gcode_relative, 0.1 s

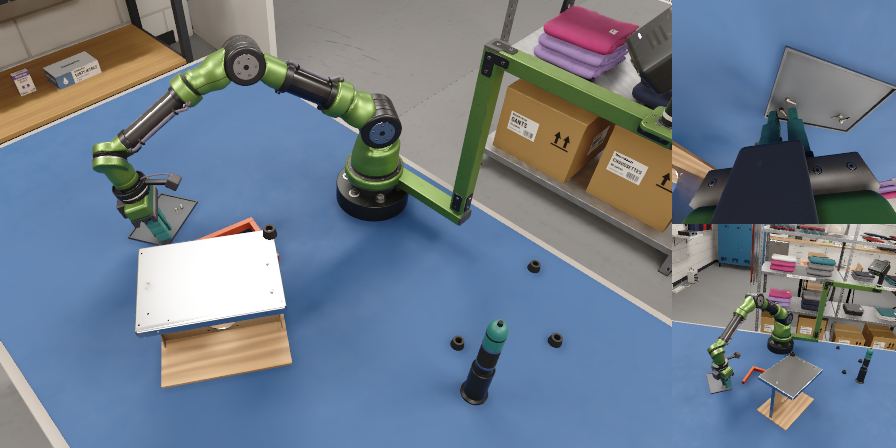R 426 -222 25, -20 13 -97, -53 -85 0, 14. Camera 737 625 913, -49 -49 -72, -72 70 1

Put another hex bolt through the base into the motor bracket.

G91 G1 X-0.4 Y0.3 Z-1.5 A0.0 B0.0 C0.0 S14.0
